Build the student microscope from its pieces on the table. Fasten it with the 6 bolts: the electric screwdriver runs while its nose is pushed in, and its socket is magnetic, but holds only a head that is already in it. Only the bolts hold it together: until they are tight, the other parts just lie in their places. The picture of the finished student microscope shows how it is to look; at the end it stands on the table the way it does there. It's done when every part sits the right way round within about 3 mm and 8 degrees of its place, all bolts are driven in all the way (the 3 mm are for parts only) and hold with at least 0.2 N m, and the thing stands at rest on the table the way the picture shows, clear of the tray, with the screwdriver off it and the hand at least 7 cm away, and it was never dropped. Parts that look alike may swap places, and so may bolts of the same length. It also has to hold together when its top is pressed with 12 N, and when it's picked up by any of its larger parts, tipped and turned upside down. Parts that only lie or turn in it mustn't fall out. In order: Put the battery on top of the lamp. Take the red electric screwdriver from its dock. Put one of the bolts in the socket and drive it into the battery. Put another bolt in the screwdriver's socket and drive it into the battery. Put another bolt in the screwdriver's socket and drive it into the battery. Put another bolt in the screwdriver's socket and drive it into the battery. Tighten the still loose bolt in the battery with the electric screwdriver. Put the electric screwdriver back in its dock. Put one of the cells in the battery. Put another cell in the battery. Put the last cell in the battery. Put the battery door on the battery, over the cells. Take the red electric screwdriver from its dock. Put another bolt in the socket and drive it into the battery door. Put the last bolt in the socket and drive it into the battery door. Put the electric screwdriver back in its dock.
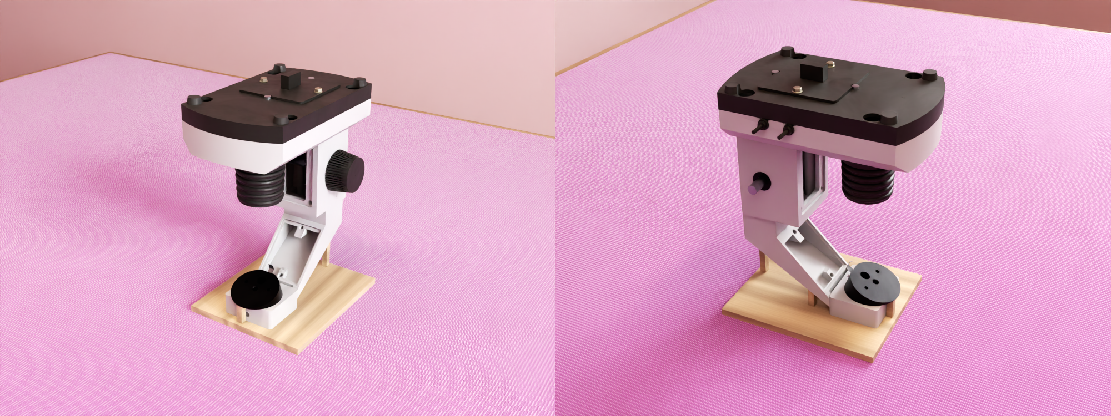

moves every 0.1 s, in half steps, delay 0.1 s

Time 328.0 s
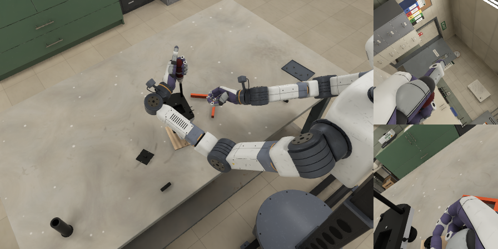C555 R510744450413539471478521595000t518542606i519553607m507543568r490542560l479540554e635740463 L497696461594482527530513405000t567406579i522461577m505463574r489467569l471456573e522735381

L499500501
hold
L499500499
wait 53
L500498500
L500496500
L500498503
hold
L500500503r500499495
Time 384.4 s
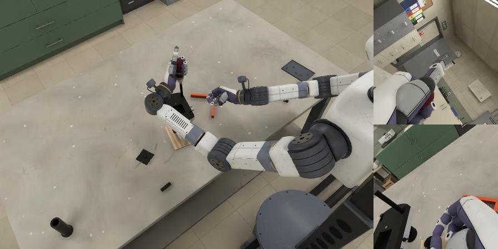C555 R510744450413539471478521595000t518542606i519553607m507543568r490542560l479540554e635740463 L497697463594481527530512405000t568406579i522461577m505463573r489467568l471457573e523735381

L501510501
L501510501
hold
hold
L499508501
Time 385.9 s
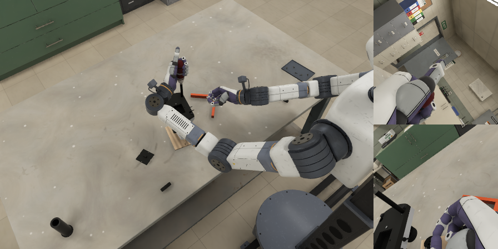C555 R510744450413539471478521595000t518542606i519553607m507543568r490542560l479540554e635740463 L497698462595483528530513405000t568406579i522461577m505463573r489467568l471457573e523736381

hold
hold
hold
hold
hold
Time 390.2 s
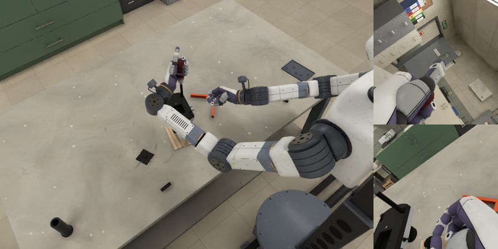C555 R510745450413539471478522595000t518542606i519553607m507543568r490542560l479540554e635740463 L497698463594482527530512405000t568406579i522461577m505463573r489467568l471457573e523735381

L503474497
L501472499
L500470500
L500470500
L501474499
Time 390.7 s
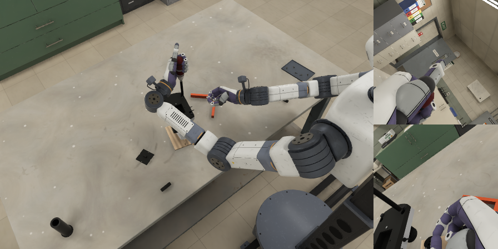C555 R510744450413539471478521595000t518542606i519553607m507543568r490542560l479540554e635740463 L497692463594481527530513405000t568406579i522461577m505464573r489467568l471457573e522734382

hold
hold
hold
hold
hold
hold
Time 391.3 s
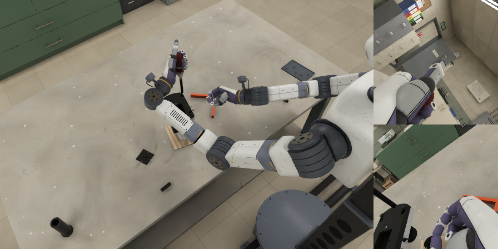C555 R510744450413539471478521595000t518542606i519553607m507543568r490542560l479540554e635740463 L497689462594481527530513405000t568406579i522461577m505464573r489467568l471457573e521734382

hold
L500498500
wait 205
R504500501503500497500t501505497i501495497r500500501l500500501 L504494498
R513504506507500490500t502512493i502489493 L514482499
R531506517512500484500t503519487i504483488m500501498r500500499l500501499 L534472498501500501500
R554510530513502479500t504520485i504483487m500500497r500500497l501501498e531484534 L564470498e523526486
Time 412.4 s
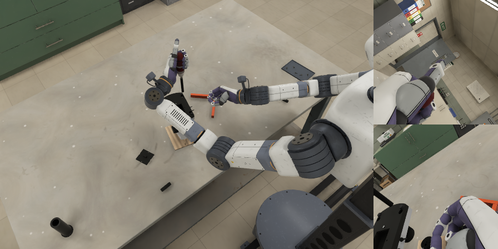C555 R512745452415545472479519596000t518543606i520552607m507544568r490542561l478540555e635739464 L499687462594481527530513405000t568406579i522461577m505464573r489467568l471457573e522734382

R576514544514502478500t503517488i503485489m500500497 L591478498501500501500e533542476
R591516552512504478500t504519486i504483487m500500497r500501497l500501498 L607490497500500503500e533548457
R598520556510502480500t503518487i503484488 L612500496503500503500e537548458
R596520557509504481500t502511492i502490493m500500502r500500502l501500501 L606504496e535540459
R595524559508504483500t500500498i500499499m500499508r500499504l501497504 L595508496e526532459
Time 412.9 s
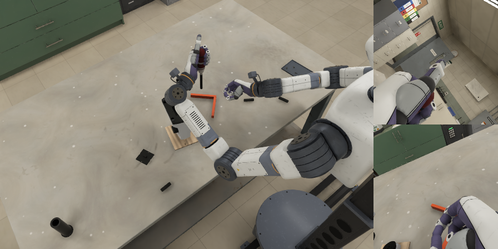C555 R533750464423561480484513598000t518543606i520552607m507544564r490542557l479542552e651735474 L523685461594482527530515406000t568406579i522461577m505464573r489467568l471457573e531745374

R592522559506504484500t500495501i499504501m500500509r500498508l500499504 L572508498501500501500
R592524559506504484500t500495501l500499503 L548508497
R592524556506504484500t500496501i499504501m500500502r500499505e583474524 L523504499
R592524556506504484500m500500502l500500502 L507500501
R594522557503504484500l500500502
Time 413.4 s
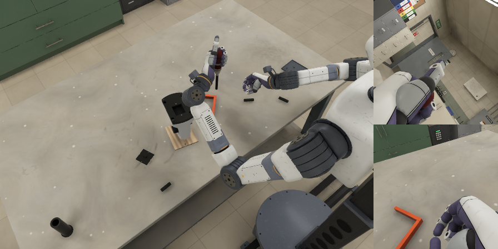C555 R556756478431571486489509599000t517538606i519557608m507543573r490540566l479540557e672730480 L534686461594482527530516406000t568406579i522461577m505464573r489467568l471457573e534749370

R594522557503504484500t500499500i500501500
R592524559503504484500l500500501e581460509
R589526559505504483500t500499500l500500501
R590530562503506484500
R590530562503506484500t500499500i500501500e569456501
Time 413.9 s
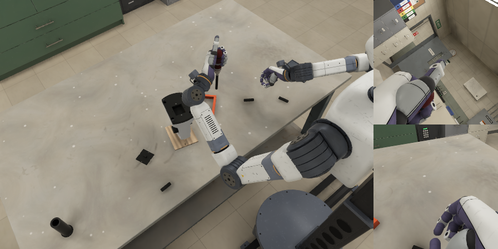C555 R578763492441580491494507600000t517537606i519557608m507544574r490540566l479540559e691722482 L534686461594482527530516406000t568406579i522461577m505464573r489467568l471457573e534748370

R590528562503506484500
R590526562505506483500t500499500
R587528559503506481500
R588530561502506483500t500499500
R588530561502506480500e542458495
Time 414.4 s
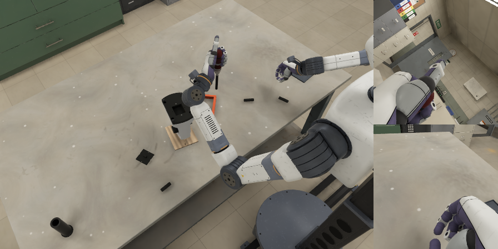C555 R600770507452588495500505600000t517536606i519558608m507544574r490540566l479540559e705712480 L534686461594482527530516406000t568406579i522461577m505464573r489467568l471457573e534748370

R590530562502506480500t500499500i499501500
R588530563503506479500
R588534563502508477500i500501500
R584534562502510474500
R578534560500510470500
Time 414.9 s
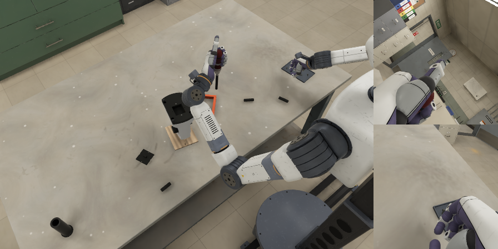C555 R622778522468595499507504600001t517535606i518559608m507544574r490540566l479540559e712704479 L534686461594482527530516406000t568406579i522461577m505464573r489467568l471457573e534748370

R571536556500510467500
R558536549498510469500
R541534535500508476500
R525528523e488506508
R512516511
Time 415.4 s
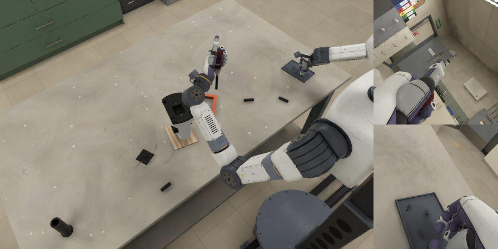C555 R636786532489599499514502599001t517535606i518559608m507544574r490540566l479540559e710706480 L534686461594482527530516406000t568406579i522461577m505464573r489467568l471457573e534748370

R504504504501500499500
hold
hold
hold
R500500500
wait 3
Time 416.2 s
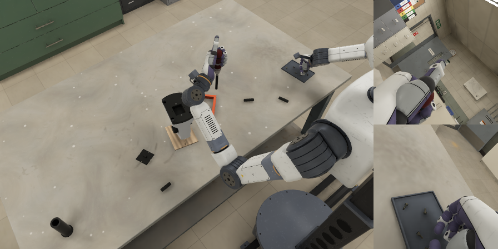C555 R636787533490599500514501599001t517535606i518559608m507544574r490540566l479540559e710706480 L534686461594482527530516406000t568406579i522461577m505464573r489467568l471457573e534749370

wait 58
R496504502
R486512504
R480518504
R479520503
R485518502
R492516500
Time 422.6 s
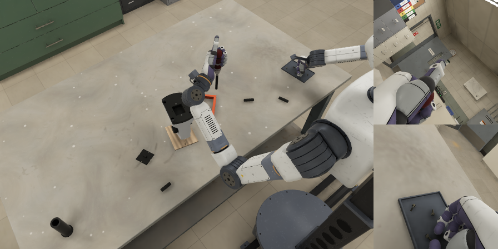C555 R632791534490599500514502599001t517535606i518559608m507544574r490540566l479540559e706709481 L534686461594482527530516406000t568406579i522461577m505464573r489467568l471457573e534749370

R497512500
R500512500
R500508500
hold
hold
Rt501501500i500499500
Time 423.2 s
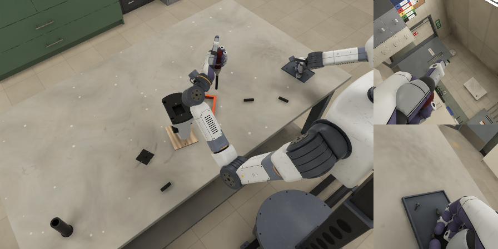C555 R632792534490599500514501599001t517535606i519559607m507544574r490540566l479540559e705711481 L534686461594482527530516406000t568406579i522461577m505464573r489467568l471457573e534749370

Rt501504499i500497499m500500498r500500498l500500498
Rt501504498i501496498m500500497r500500497
Rm500500497l501500497
R500504500t500502499m500500497r500500497
R500498500i500499500m500500497r500500497l501501498
Rt500501500m500500497l500500498
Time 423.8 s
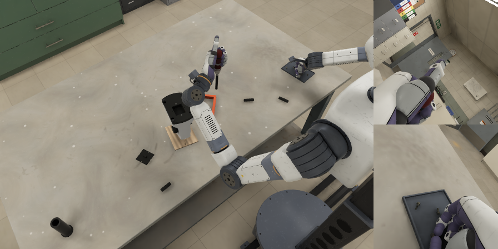C555 R632793534490599500514501599000t518540604i520555605m507544570r490540562l479540556e705711481 L534686461594482527530516406000t568406579i522461577m505464573r489467568l471457573e534749370

Rt500501500i500499501m500500497r500500497l500500498
R501504501t500502500i500498500m500500497l500500498
Rm500500497r500500497l500501498
R500504500t500502500m500500497l500501498
Rt500503499m500500497r499501498l500501498
